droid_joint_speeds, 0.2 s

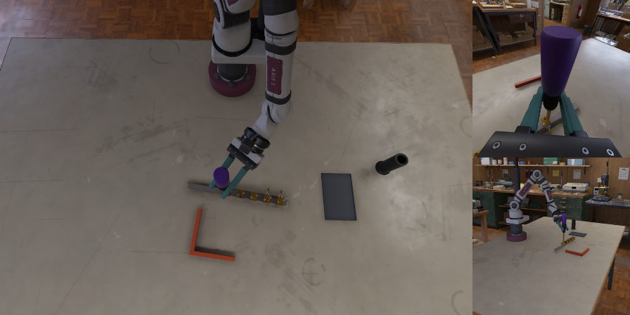R joints -21 31 129 -123 61 -37, 444 -27 153, 66 -55 -51, -64 -77 0, 29. Camera 559 9 781, -30 1 -95, -1 100 1

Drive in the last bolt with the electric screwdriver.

[0.01, 0.02, -0.01, -0.02, 0.00, 0.02, 1.00]
